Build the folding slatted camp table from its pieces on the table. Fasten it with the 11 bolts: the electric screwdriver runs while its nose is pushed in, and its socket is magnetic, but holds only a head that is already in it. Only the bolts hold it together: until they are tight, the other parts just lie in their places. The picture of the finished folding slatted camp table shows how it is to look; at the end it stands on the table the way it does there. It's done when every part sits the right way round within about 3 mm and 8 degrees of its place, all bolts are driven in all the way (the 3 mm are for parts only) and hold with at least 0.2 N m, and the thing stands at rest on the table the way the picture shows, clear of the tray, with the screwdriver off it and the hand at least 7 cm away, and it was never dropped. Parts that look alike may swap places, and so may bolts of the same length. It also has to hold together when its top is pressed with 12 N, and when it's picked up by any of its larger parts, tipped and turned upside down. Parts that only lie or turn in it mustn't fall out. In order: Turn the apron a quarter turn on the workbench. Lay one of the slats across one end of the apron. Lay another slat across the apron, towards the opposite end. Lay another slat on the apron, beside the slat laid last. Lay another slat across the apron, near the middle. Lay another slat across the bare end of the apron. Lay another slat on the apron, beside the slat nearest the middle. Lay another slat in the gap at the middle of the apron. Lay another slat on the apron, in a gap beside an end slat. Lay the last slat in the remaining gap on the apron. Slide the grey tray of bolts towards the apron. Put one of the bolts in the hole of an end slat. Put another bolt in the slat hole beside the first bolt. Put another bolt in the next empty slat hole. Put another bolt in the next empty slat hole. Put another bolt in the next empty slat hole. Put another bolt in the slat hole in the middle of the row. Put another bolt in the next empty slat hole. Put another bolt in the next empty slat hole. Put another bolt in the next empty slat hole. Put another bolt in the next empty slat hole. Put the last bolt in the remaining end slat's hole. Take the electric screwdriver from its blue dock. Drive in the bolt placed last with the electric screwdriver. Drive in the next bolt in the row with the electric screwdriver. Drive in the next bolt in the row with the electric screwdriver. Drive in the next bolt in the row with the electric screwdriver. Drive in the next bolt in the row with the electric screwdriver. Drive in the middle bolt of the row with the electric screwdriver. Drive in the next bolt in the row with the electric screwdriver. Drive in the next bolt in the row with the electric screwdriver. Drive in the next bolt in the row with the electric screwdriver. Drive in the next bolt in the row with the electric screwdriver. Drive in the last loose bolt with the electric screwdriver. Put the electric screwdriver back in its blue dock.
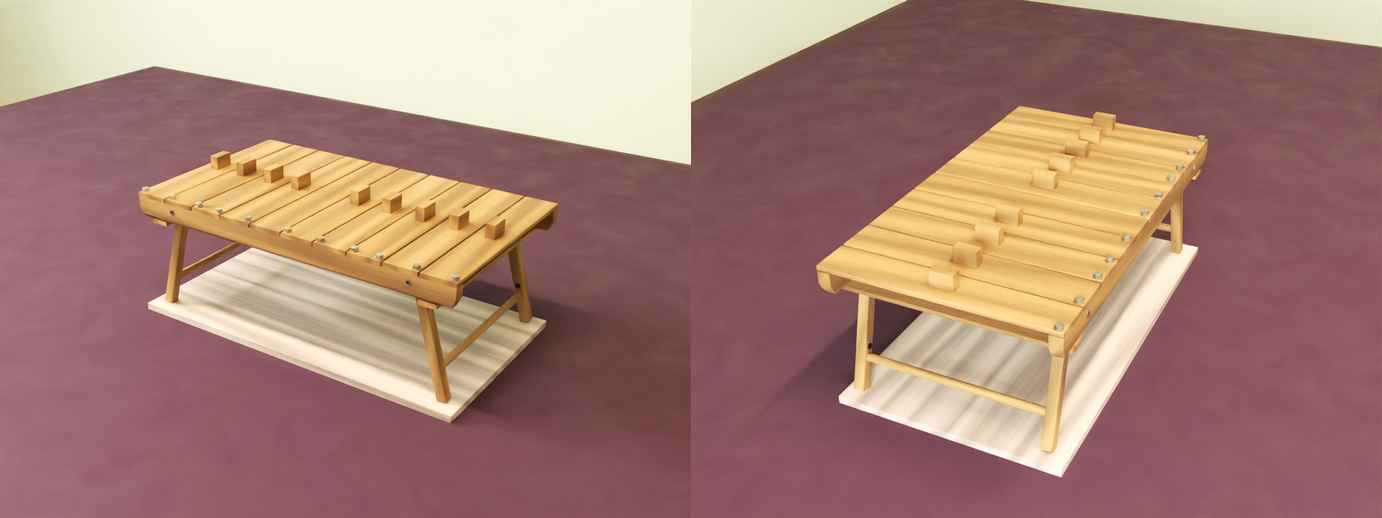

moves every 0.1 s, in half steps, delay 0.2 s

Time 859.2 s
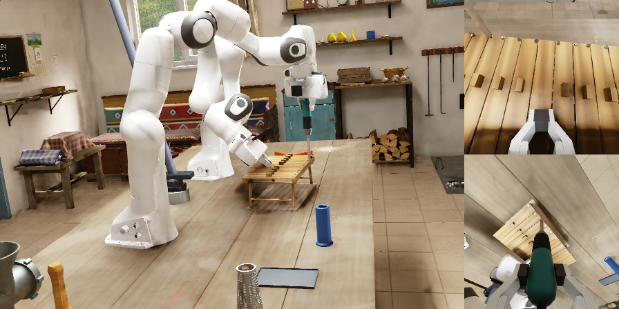C513 R562572723500600500551500414031e467494654 L525616707570569481474500403000e490487785

hold
hold
hold
hold
